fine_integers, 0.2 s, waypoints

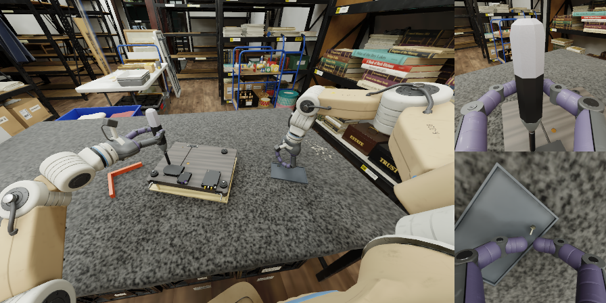R 438 -490 782, 12 2 -99, 99 -4 12, 6, tips 0 -11 130, 0 11 131. L 608 -34 989, 58 -81 -11, -81 -58 2, 25, tips 0 21 145, 0 -21 146. Base. Head -28 39. Camera 112 -42 1258, 69 -36 -63, -46 -89 0
43790,-48957,78150,22136,21290,1538,568,0,-1145,12976,0,1083,13058,60849,-3395,98940,17550,-8866,15593,2511,0,2065,14537,0,-2105,14562,0,0,0,-4820,6805

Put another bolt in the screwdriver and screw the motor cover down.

43783,-48954,78155,22136,21291,1539,586,0,-1155,12979,0,1091,13051,60770,-3502,98876,17543,-8868,15595,1013,0,-921,13072,0,2251,11786,0,0,0,-4816,6805
